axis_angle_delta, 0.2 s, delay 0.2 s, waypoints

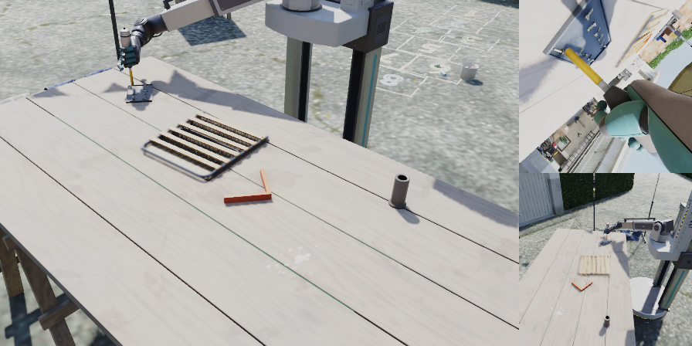R 622 -418 119, 99 -11 -11, 8 97 -24, 0, tips 36 65 102, 19 31 74, 6 29 74, -9 25 71, -21 27 71. Base. Camera 1573 1208 853, -61 -56 -56, -68 73 1

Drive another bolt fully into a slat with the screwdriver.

position: -0.2 -1.7 0.1; rotation: -0.02 0.02 -1.00 18.4; thumb: -0.2 0.3 -0.2; index: 0.1 0.2 -1.4; middle: -0.1 0.0 -0.5; ring: -0.1 0.2 -1.8; little: 0.3 0.0 -2.5
base: 0.0 0.0 0.0
